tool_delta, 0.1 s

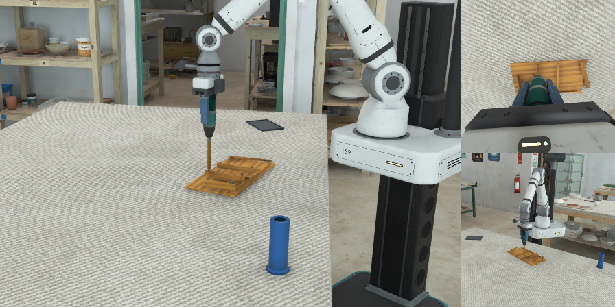R -59 395 1612, 0 100 -1, 39 1 92, 35. Base. Camera 1335, 0 30 95, 100 -1 0

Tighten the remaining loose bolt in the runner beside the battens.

R494499489500500500490
